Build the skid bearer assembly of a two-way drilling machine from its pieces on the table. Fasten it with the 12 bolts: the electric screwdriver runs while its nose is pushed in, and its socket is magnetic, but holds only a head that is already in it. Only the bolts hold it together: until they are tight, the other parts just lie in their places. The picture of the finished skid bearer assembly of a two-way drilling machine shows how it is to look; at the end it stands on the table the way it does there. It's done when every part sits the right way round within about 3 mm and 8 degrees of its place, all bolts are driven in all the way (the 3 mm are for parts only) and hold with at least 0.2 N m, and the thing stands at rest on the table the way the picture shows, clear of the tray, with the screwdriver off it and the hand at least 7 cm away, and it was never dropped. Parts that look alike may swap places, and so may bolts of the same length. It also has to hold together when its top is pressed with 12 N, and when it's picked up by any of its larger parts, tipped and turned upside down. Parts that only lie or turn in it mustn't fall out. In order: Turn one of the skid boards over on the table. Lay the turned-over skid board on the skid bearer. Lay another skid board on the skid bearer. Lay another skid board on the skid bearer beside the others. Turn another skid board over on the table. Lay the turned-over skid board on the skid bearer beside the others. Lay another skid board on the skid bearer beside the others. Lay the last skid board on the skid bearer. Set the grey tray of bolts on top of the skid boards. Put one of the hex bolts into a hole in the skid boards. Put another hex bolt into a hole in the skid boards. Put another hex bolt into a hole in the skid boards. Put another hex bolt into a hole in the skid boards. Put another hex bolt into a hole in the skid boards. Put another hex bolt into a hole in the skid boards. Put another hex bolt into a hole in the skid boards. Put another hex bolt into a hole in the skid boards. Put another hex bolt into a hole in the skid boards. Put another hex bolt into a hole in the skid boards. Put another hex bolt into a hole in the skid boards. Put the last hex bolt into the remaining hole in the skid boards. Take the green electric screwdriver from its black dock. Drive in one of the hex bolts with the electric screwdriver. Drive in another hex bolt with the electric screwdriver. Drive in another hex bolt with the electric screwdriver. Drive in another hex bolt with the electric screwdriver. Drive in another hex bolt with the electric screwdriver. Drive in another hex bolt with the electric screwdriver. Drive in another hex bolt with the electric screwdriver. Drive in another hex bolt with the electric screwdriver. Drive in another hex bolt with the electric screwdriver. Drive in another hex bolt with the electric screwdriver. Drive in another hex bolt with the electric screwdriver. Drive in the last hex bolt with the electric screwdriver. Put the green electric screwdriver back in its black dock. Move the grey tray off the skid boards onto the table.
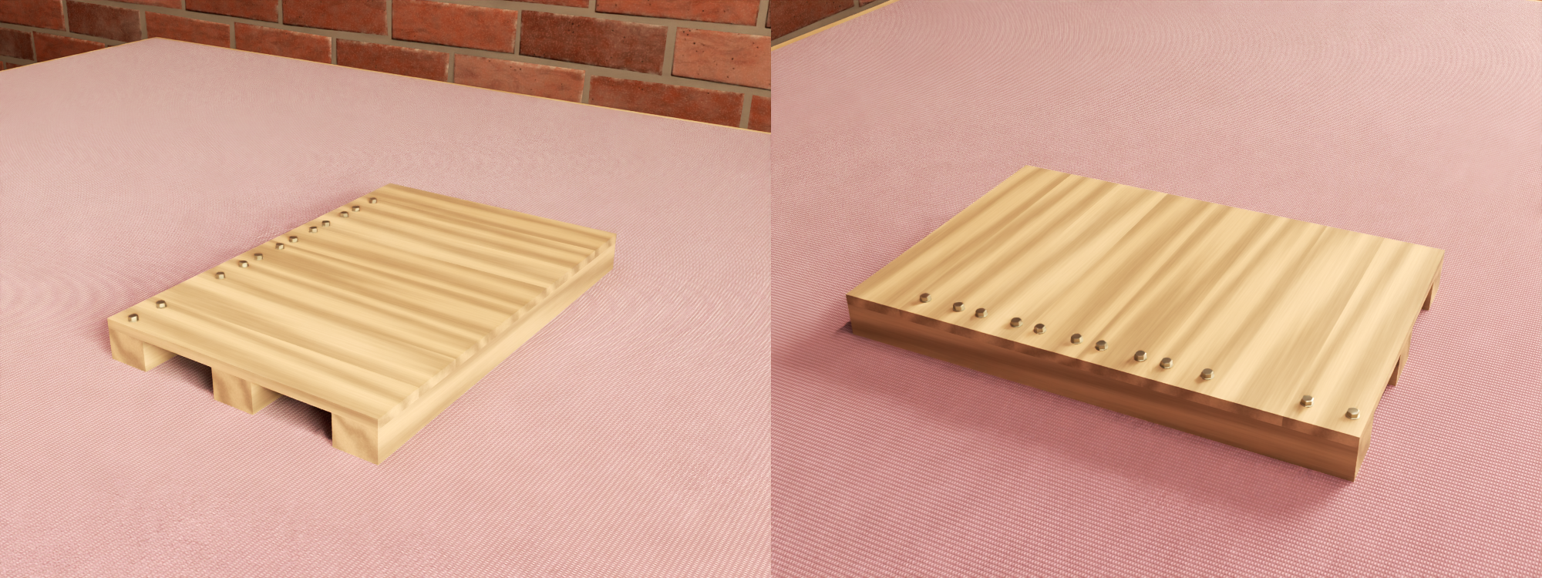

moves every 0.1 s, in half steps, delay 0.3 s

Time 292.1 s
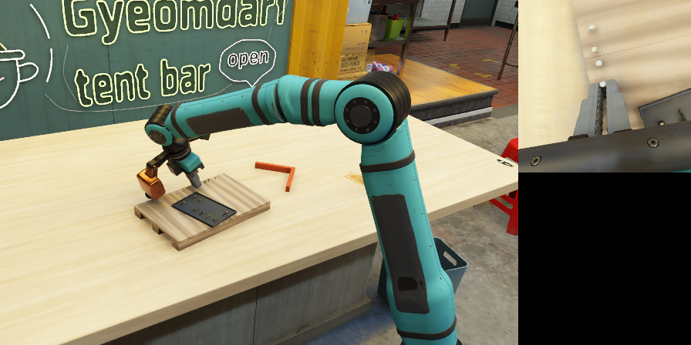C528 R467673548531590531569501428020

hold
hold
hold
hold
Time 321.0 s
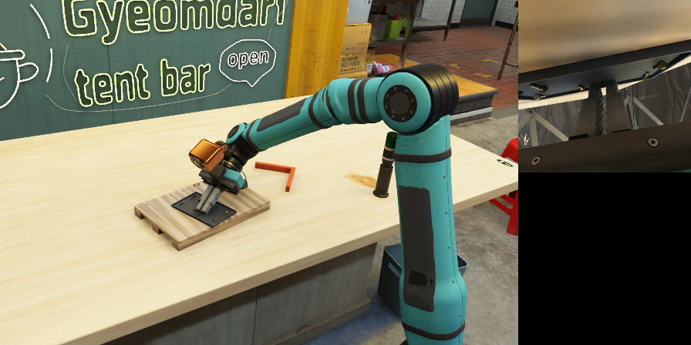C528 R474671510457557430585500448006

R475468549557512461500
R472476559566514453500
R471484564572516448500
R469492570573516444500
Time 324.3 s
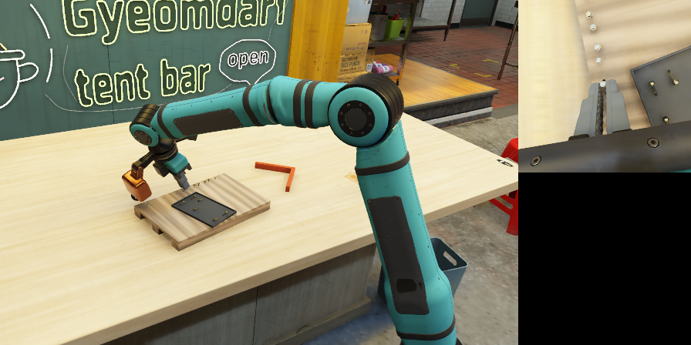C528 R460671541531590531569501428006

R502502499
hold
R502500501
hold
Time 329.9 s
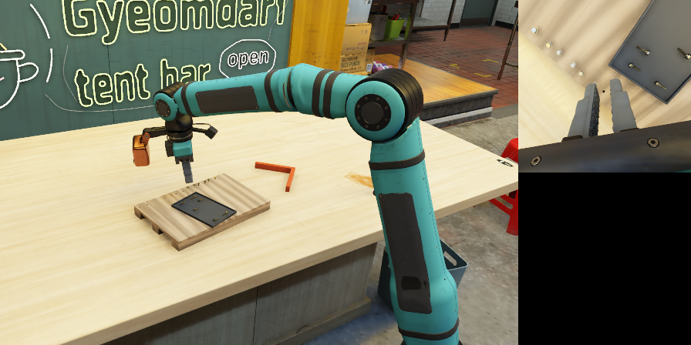C528 R463664538510599503506503400014

R513492485513578539500
R512492487518578537500
R511494484523578534500
R511496484526578533500
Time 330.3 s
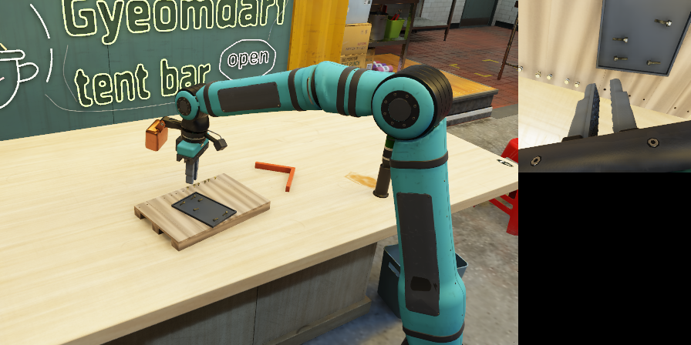C528 R465663536490599507461502408014

R511496484529576529500
R511494484530576526500
R511494484532574520500
R511496484533574516500
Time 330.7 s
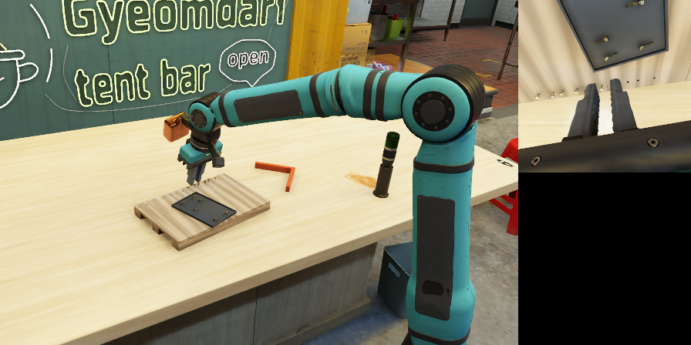C528 R467662533479594527425502434014

R510496486536574513500
R512496489539576509500
R514496489540578506500
R514498487541578502500
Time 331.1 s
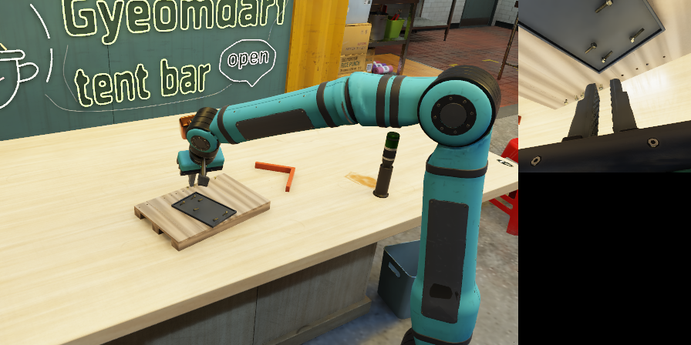C528 R468662531486585551404502471014

R515500486540578497500
R513502485540576493500
R512506487532566491500
R512510489526554491500
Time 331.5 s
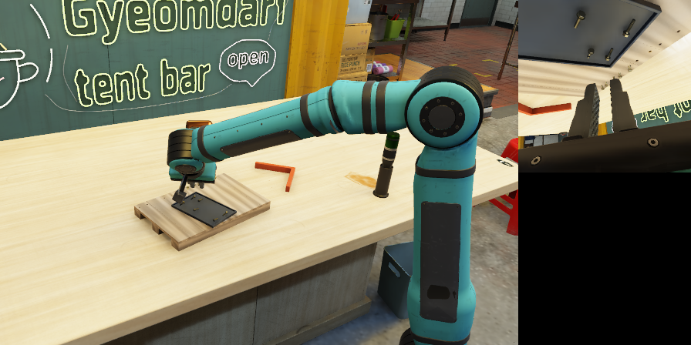C528 R470662529511571569401500515014

R510510493517536492500
R509510497
R505506497503510497500
hold
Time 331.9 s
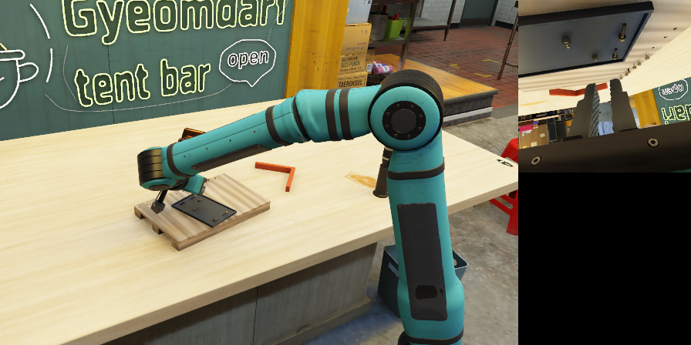C528 R471664527537559572411499546014

hold
hold
hold
hold
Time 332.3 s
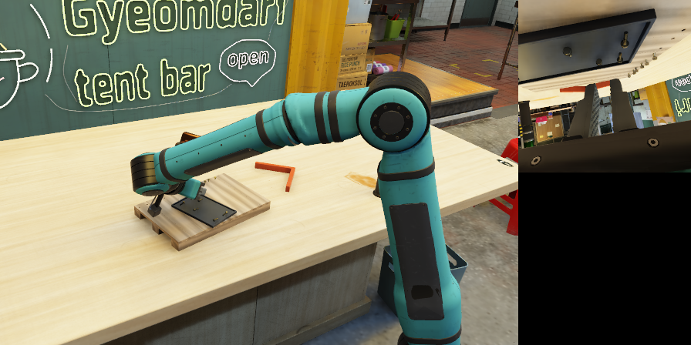C528 R472665527541557571413499550014

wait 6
R502498501
R502502501
R502508501
R504516501
R504520501
R504522501
R502520501
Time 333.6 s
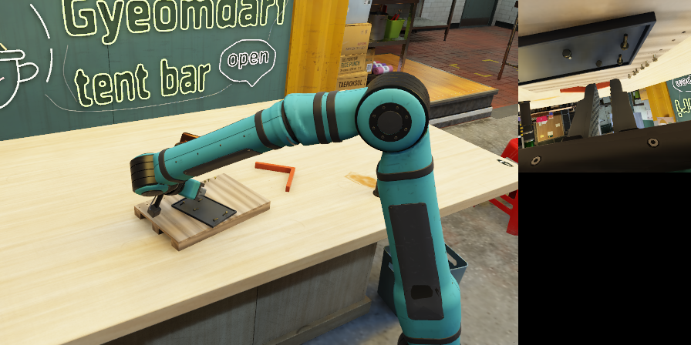C528 R472666527541557571413500550014

R502516499
R501510498
R501506498
hold
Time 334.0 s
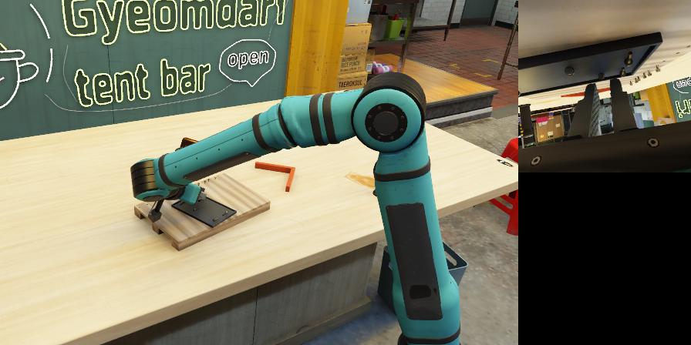C528 R472670527541557571413500550014

hold
hold
hold
hold
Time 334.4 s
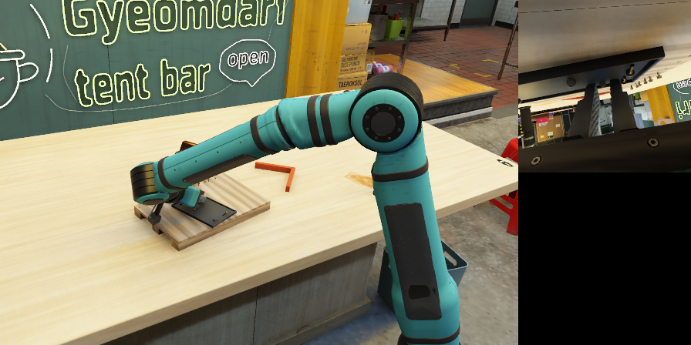C528 R472671527541557571413500550014

hold
hold
hold
hold
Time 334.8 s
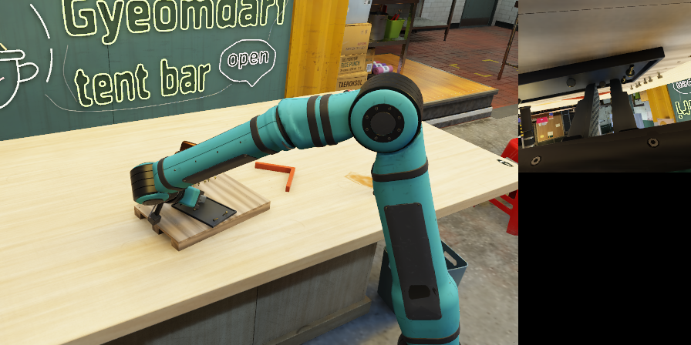C528 R472671527541557571413500550014

R502500501500500500486
hold
hold
hold
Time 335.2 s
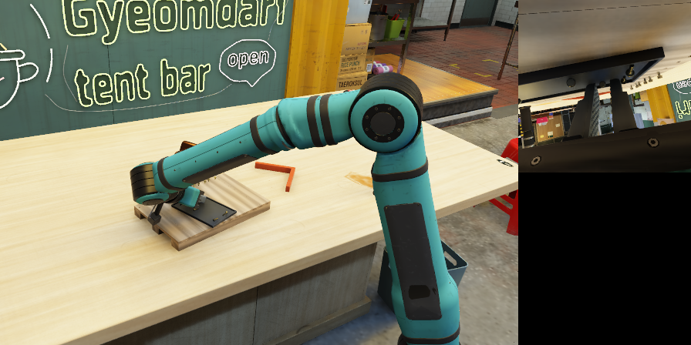C528 R472671527541557571413500550010

hold
hold
hold
hold
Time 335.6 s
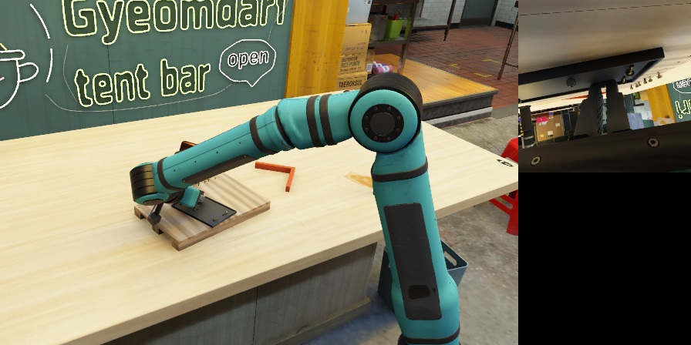C528 R472671527541557571413500550006

hold
hold
hold
hold
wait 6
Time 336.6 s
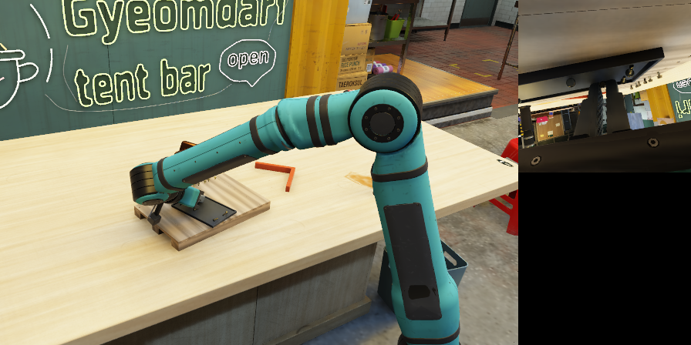C528 R472671527541557571413500550006

R504498499
R504492501499498502500
R502484501495492503500
R499476504493482504500
R496472507484468506500
R493472510477450508500
R488476511468436509500
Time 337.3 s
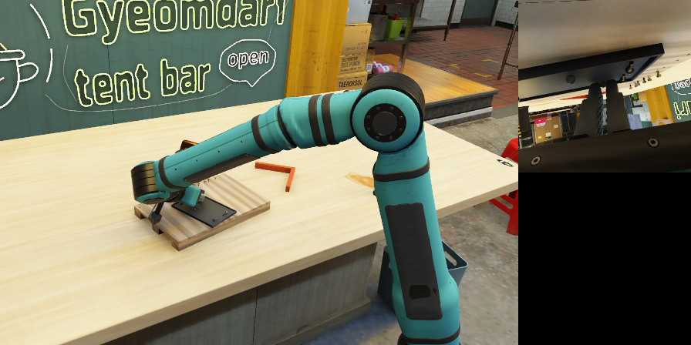C528 R471670527538558572412500547006

R486480511464426508500
R487486509461422505500
R485490508460420501500
R487492509461420497500
